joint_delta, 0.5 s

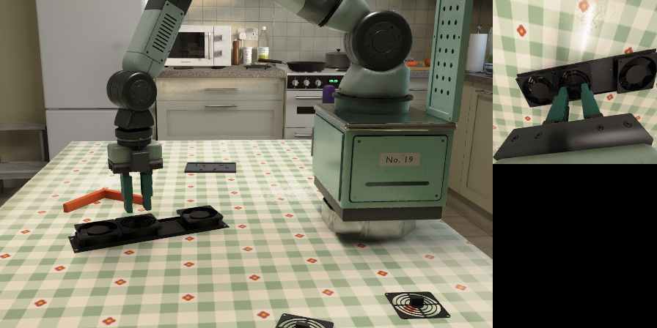R joints 6 56 18 102 -32 28 -77, 479 31 63, -1 0 -100, -94 -35 1, 26. Camera 362 1009 400, -10 -96 -25, -100 10 1

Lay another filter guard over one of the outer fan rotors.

R443489481528514475572503
